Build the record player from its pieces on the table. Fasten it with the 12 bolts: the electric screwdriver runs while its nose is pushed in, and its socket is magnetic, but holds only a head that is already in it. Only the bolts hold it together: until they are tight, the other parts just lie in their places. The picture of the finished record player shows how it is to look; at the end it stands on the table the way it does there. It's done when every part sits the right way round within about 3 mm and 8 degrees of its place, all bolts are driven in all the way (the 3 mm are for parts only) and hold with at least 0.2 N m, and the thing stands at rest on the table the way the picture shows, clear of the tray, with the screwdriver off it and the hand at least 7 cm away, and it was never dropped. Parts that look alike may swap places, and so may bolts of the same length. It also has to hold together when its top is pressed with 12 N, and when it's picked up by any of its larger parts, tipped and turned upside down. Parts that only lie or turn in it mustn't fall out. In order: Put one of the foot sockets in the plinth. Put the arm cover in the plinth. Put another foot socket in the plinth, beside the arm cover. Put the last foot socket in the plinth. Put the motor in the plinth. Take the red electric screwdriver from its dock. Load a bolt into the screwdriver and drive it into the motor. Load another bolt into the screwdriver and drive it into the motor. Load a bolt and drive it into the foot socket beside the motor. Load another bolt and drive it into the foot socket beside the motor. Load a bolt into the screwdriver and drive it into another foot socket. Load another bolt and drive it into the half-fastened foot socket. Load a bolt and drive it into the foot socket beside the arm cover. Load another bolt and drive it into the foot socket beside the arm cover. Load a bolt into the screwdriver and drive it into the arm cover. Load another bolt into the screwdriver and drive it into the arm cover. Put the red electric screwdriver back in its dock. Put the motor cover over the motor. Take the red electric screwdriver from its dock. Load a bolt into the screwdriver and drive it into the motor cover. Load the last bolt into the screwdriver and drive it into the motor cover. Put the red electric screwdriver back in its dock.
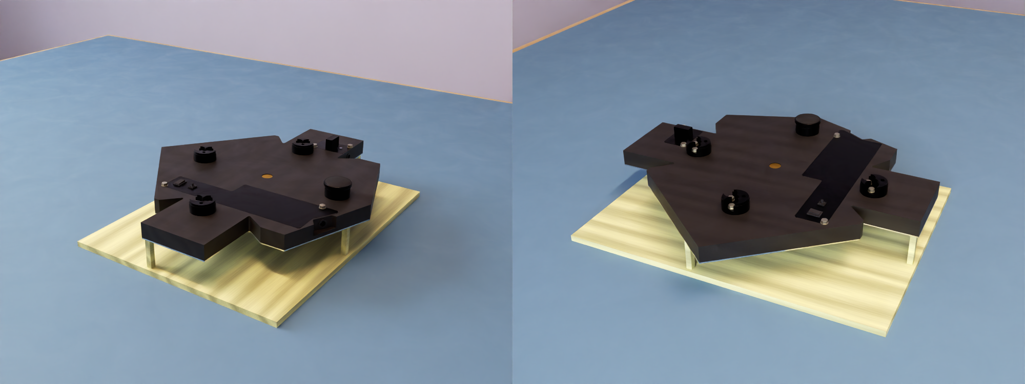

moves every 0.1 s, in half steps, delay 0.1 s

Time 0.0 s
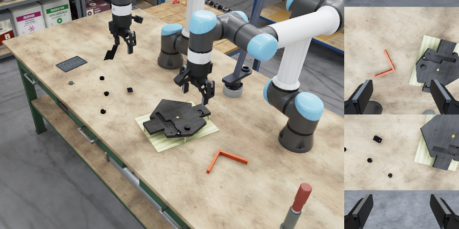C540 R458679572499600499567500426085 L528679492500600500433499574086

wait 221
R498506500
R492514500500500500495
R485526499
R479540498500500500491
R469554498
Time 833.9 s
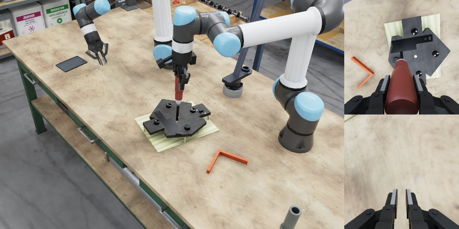C540 R417742649539581456408531477013 L517693530500600501466499594036

R431504578539530520500 L511520485
R431504578539530520500 L507516492
R430506574539530518500 L504512497
R433508569537530519500
R438510564532526518500
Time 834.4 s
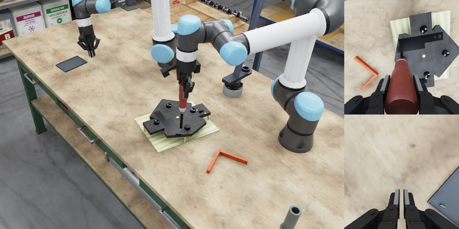C540 R399744670515597480403518513006 L520698525500600500466500594036

R450516553528522515500 L500498500
R460520543523518512494
R475520528516512509500
R485524515511506506500
R493520508
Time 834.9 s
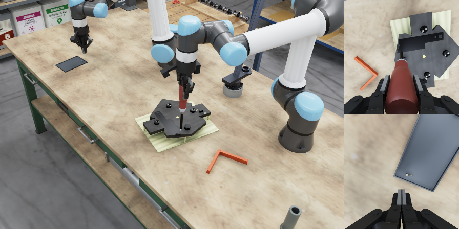C540 R387748683502600500406502534000 L520699525500600500466500594036

R498516502
R498508500
R500504498
hold
hold
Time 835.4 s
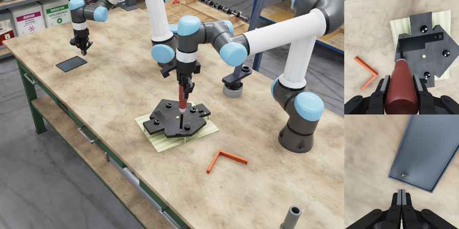C540 R386751684501600502406500535000 L520699525500600500466500594036

hold
hold
hold
hold
hold
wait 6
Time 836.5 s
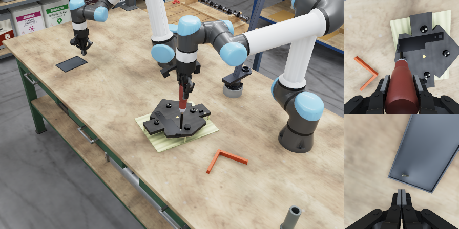C540 R386751684501600502406500535000 L520699525500600500466500594036

hold
hold
hold
hold
hold
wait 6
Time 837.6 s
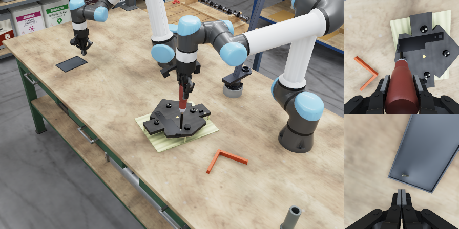C540 R386751684501600502406500535000 L520699525500600500466500594036

hold
hold
hold
hold
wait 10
R500502500
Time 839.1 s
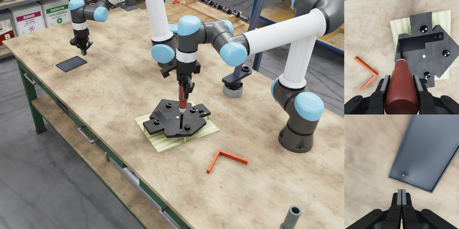C540 R386751684501600502406500535000 L520699525500600500466500594036

R500506498
R499512496 L500500502
R499520494500498500500 L500502502
R499524494
R499522496 L500502500
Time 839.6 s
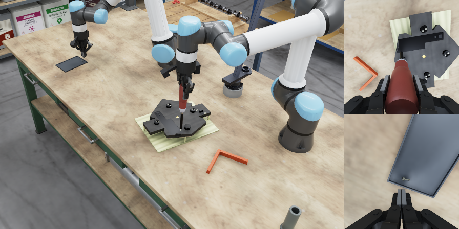C540 R385754683501600502406500534000 L520699526500600500466500594036

R498516498 L500502500
R500510498 L500504500
R499504496
R496502493 L500502500
R496502489
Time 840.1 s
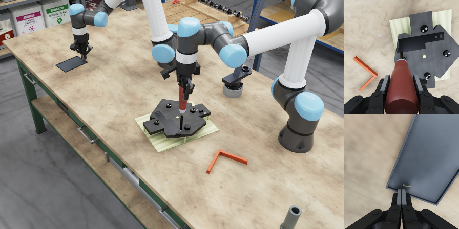C540 R385757682501600502406500534000 L520700526500600500466500594036

R495500485
R494500483
R494500483
R495500485
R495498485
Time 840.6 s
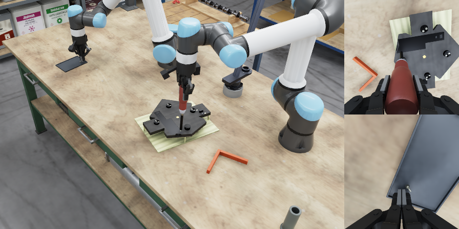C540 R383758678501600503406500534000 L520700526500600500466500594036

R497496486
R498492492
R496486499500494500514
R493480508500488500507
R490480512500484500508
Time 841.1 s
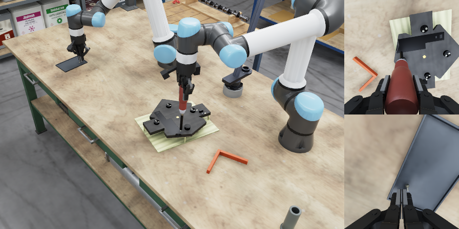C540 R382755676501600503405500531014 L520700526500600500466500594036

R490484512500484500500
R494490509502488500500
R497494505502494500500
hold
hold
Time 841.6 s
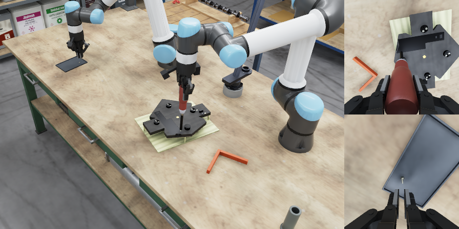C540 R381752679501600504402500521008 L520700526500600500466500594036

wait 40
R500504500
R500508498500498500500 L500500500
R498512498500496500500 L500502500
R498516498500494500500 L500502500
R498518498500494500500 L500502500
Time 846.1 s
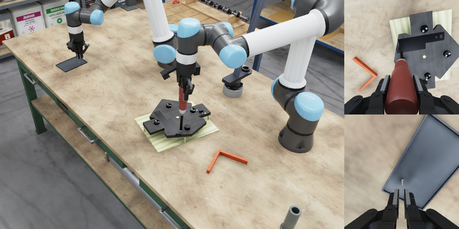C540 R380754678501600504402500520008 L520701526500600500466500594036

R497518496500496500500 L500502500
R498514498
R500512500500498500500
R502508500
hold
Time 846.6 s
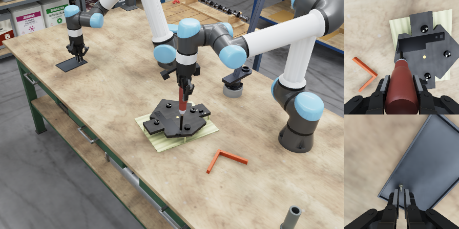C540 R380758678501600504401500517008 L520701526500600500466500594036

R500502498
hold
R500500500
hold
hold
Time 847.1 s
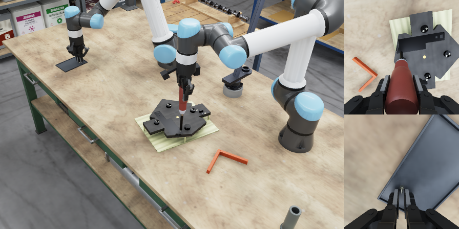C540 R380759678501600504401500516008 L520701526500600500466500594036

hold
hold
hold
hold
hold
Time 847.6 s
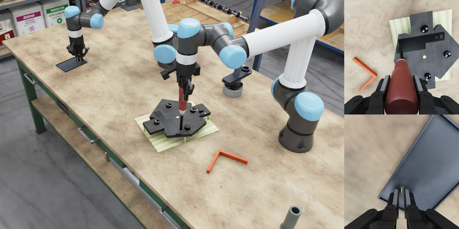C540 R380758678501600504401500516008 L520701526500600500466500594036

hold
hold
hold
hold
hold
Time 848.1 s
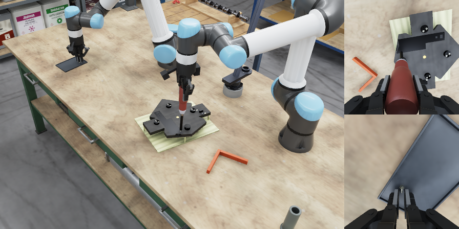C540 R380758678501600504401500516008 L520701526500600500466500594036

hold
hold
hold
hold
hold
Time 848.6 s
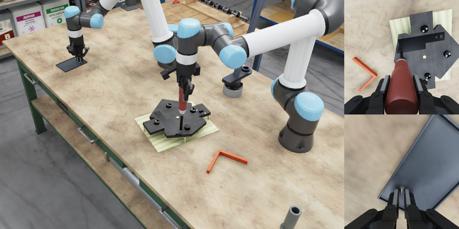C540 R380758678501600504401500516008 L520701526500600500466500594036

hold
hold
hold
hold
hold
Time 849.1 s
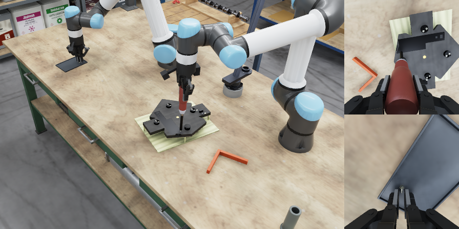C540 R380758678501600504401500516008 L520701526500600500466500594036

hold
R500500500500500500503
R500500500500500500503
L502502498
R498498500500500500497
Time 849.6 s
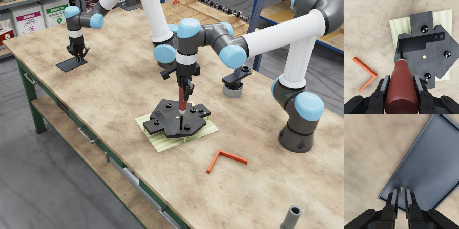C540 R380758678501600504401500516011 L520701526500600500466500594036

L501500496
R500500498 L502500498
L502500498
R501502496
L500500498
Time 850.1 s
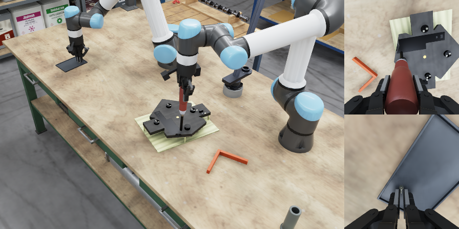C540 R380758677501600504401500516006 L521701525500600501466499594036

R500500498 L498500500
L499500504
L499500504
L497500505
hold
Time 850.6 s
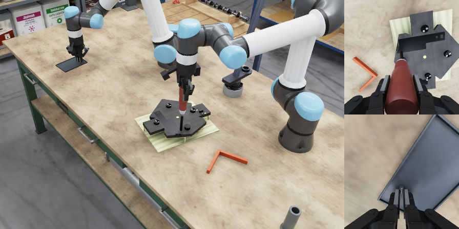C540 R380758677501600504401500516006 L520701525500600500466500594036

hold
L502500498
hold
L502500498
hold
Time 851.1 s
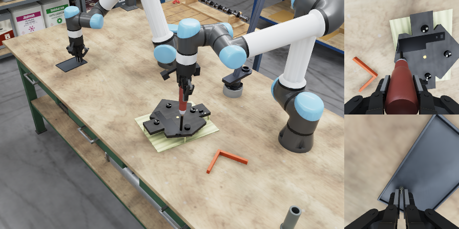C540 R380758677501600504401500516006 L520701525500600500466500594036

hold
hold
hold
hold
hold
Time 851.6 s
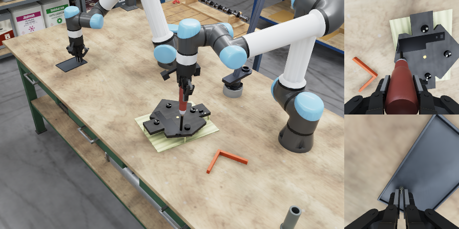C540 R380758677501600504401500516006 L520701525500600500466500594036

hold
hold
hold
hold
hold
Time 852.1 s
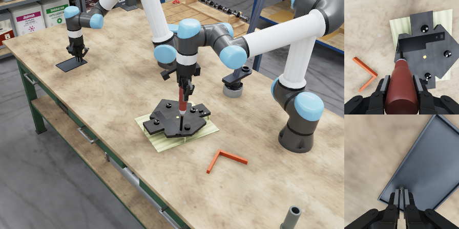C540 R380758677501600504401500516006 L520701525500600500466500594036

hold
hold
hold
hold
hold
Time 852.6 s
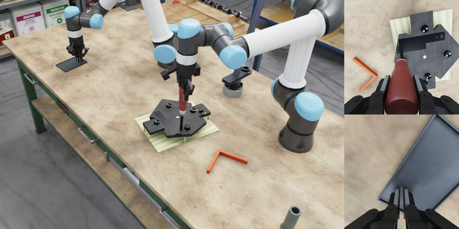C540 R380758677501600504401500516006 L520701525500600500466500594036

hold
R500502500 L500504500
L500508500
L500510500
L500510500
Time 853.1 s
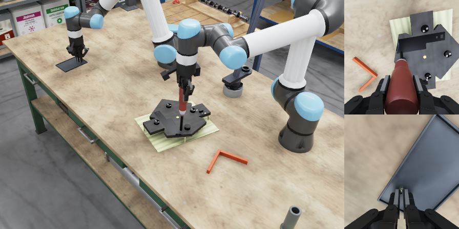C540 R380759677501600504401500516006 L520702525500600500466500594036

hold
L500508500
L500508500
hold
L500508500
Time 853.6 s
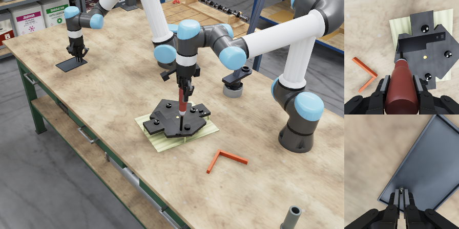C540 R380759677501600504401500516006 L520702525500600500466500594036

hold
hold
hold
hold
hold
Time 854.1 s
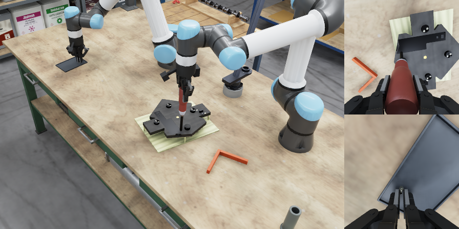C540 R380759677501600504401500516006 L520702525500600500466500594036

hold
hold
hold
hold
hold
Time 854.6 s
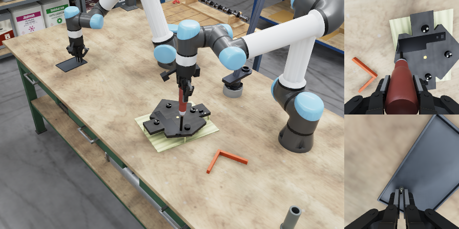C540 R380759677501600504401500516006 L520702525500600500466500594036

hold
hold
R500500500500500500494
hold
hold
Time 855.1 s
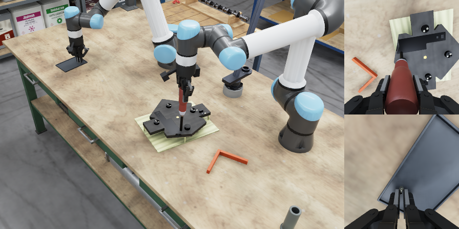C540 R380759677501600504401500516005 L520702525500600500466500594036

hold
hold
L500508500
hold
hold
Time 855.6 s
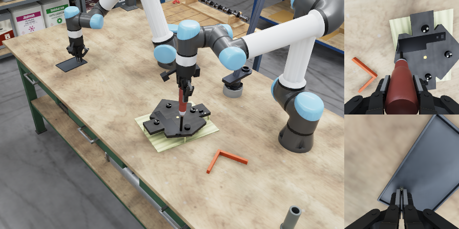C540 R380759677501600504401500516002 L520703525500600500466500594036

hold
hold
hold
hold
L500508500
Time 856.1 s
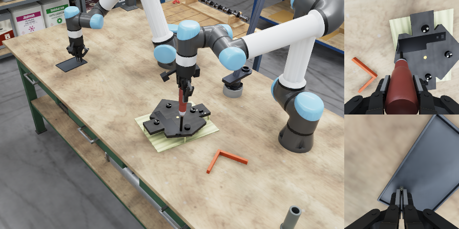C540 R380759677501600504401500516002 L520703525500600500466500594036

hold
hold
hold
hold
hold
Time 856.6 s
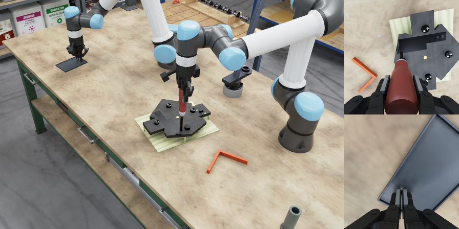C540 R380759677501600504401500516002 L520703525500600500466500594036

hold
hold
hold
L502506500
hold
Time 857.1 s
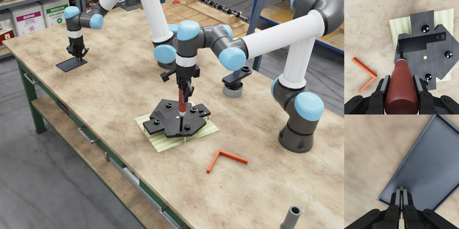C540 R380759677501600504401500516002 L520703525500600500466500594036

L500508502
hold
hold
hold
hold
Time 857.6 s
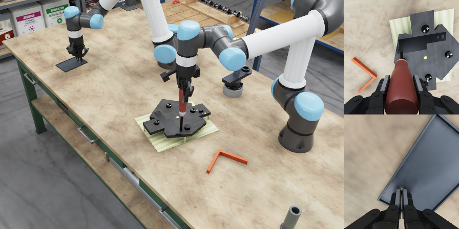C540 R380759677501600504401500516002 L520703525500600500466500594036

hold
hold
hold
hold
hold
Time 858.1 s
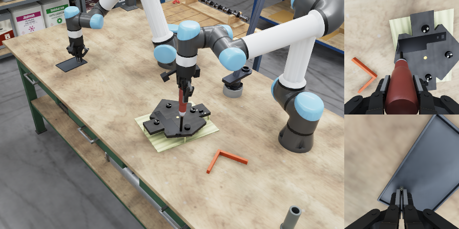C540 R380759677501600504401500516002 L520703525500600500466500594036

hold
hold
hold
hold
hold
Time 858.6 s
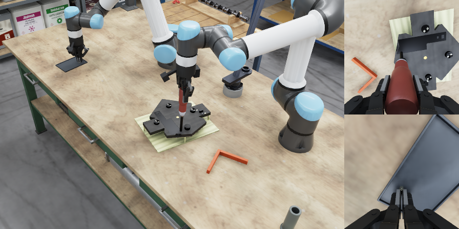C540 R380759677501600504401500516002 L520703525500600500466500594036

hold
hold
hold
hold
hold
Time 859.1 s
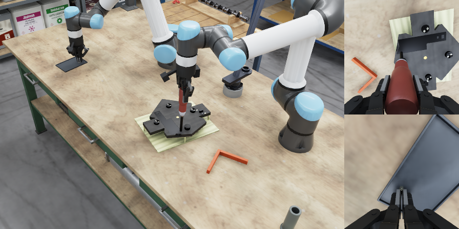C540 R380759677501600504401500516002 L520703525500600500466500594036

hold
hold
hold
hold
hold
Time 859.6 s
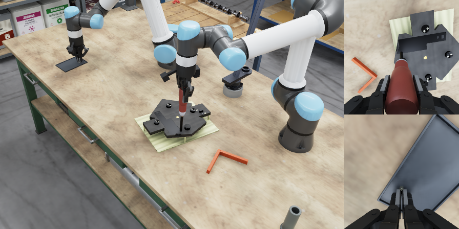C540 R380759677501600504401500516002 L520703525500600500466500594036

hold
hold
hold
hold
hold
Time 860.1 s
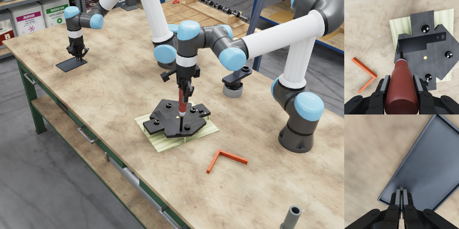C540 R380759677501600504401500516002 L520703525500600500466500594036

R500502500
R500504502500500500507
hold
hold
hold
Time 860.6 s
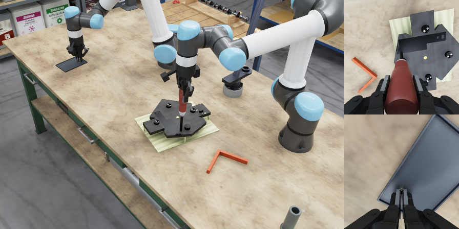C540 R380759677501600503401500516003 L520703525500600500466500594036

hold
hold
hold
hold
hold
